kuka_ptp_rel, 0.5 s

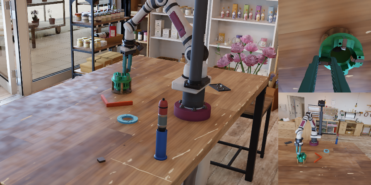R joints 15 36 95 -16 48 -12, 443 -128 112, 11 -6 -99, 25 97 -3, 24. Camera -580 1514 665, 47 -82 -33, -86 -51 3

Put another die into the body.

PTP_REL {A1 0.06, A2 -0.29, A3 0.94, A4 0.19, A5 -0.78, A6 0.20}
GRIP(0.0)
